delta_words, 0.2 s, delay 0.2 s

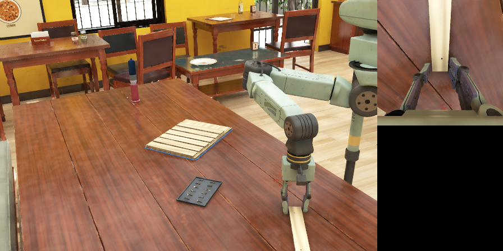R 275 671 957, 0 100 0, -99 0 14, 42. Base. Camera 690, -2 39 92, 100 5 0

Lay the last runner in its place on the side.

R right 0 tipaway 0 open 10 B500500500
